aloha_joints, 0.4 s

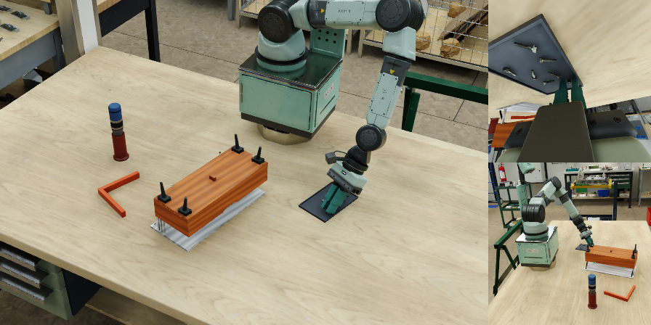R joints -87 69 -33 110 -16 12 -63, 320 278 21, 49 -27 -83, 48 88 0, 11. Camera 1664 733 1239, -70 -38 -61, -47 88 0
[-1.515, 1.202, -0.570, 1.918, -0.284, 0.216, -1.101, 0.12]

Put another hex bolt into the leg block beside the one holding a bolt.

[-1.515, 1.200, -0.570, 1.919, -0.284, 0.217, -1.101, 0.00]
